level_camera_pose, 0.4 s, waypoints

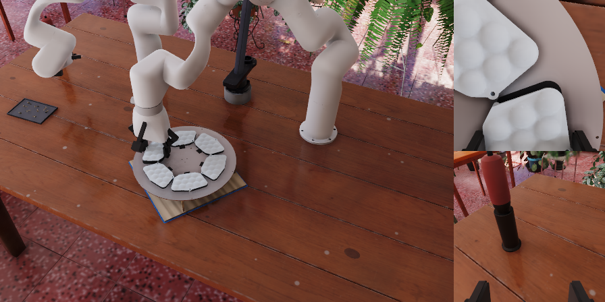R -594 860 1352, -19 44 88, 98 7 18, 62. L -219 929 960, -1 100 -1, -95 0 32, 66. Camera 1015, 0 70 71, 100 0 0
R352715588481544588598507518062 L445732490499600499405500532066

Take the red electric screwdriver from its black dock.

R333716620479526594598500522062 L445732490499600499405500532061
